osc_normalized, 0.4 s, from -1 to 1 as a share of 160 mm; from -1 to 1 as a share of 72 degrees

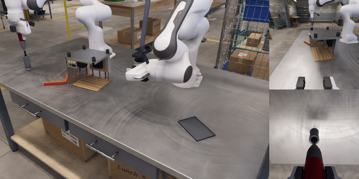R 485 -610 984, -1 -1 -100, 0 100 -1, 34. L 459 261 972, 0 -99 -16, -100 0 0, 30. Camera 1266 853 1408, -71 -51 -48, -58 81 0

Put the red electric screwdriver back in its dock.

[-0.002, -0.005, -0.249, 0.000, 0.000, 0.000, 0.99, 0.000, 0.000, 0.000, 0.000, 0.000, 0.000, 0.26]
